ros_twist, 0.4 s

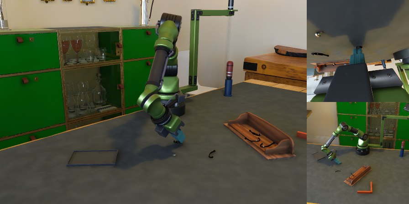R 285 -222 27, 1 66 -75, -100 2 0, 1. Camera 920 -933 443, -71 65 -29, 68 74 0

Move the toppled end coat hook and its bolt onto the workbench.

twist: {linear: {x: 0.000, y: -0.002, z: -0.009}, angular: {x: 0.00, y: 0.00, z: 0.00}}
gripper: {position: 0.000}
